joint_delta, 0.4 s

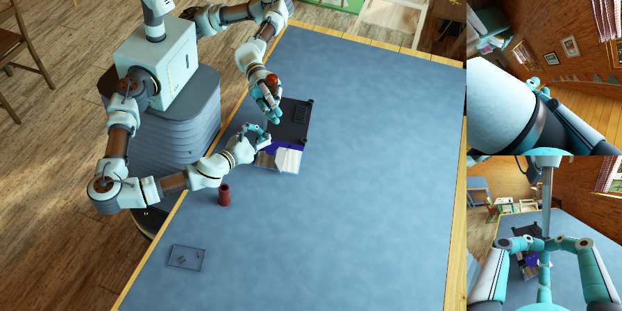R joints 85 72 -84 116 -27 31 -141, 490 -166 1109, 35 93 -12, 79 -36 -49, 0, tips 0 -8 132, 6 4 133, -7 4 132. L joints 117 7 -94 103 35 -55 23, 541 -226 1278, 68 -74 -2, 74 68 0, 19, tips 0 -22 139, 11 -11 155, -13 -7 154. Torso joints 317. Base. Camera 718 -947 2034, -24 57 -79, 92 40 1

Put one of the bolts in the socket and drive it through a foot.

R502497501494497506502500t500504498i496496496m504497497 L509487499501531439523514t503477479i502511499m498512499 B500500500
